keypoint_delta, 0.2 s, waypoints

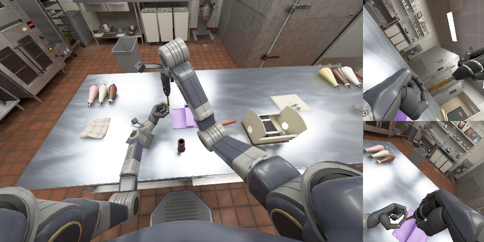R -67 366 459, -2 100 2, -24 -2 97, 27, tips 17 28 123, 24 70 125, 7 70 124, -10 43 56, -22 42 51. L -66 502 468, 94 -22 25, 27 2 -96, 0, tips 18 -38 106, 19 -50 108, 7 -45 63, -10 -43 56, -22 -42 51. Base. Camera 672, 0 80 59, 100 0 0

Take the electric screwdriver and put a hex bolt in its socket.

R500499500496499514504500485t503529489i497484496m499488496r500500500l500500500 L501496500501500496499500505t502486491i503513491m500500500r500500501l500500500 B500500500
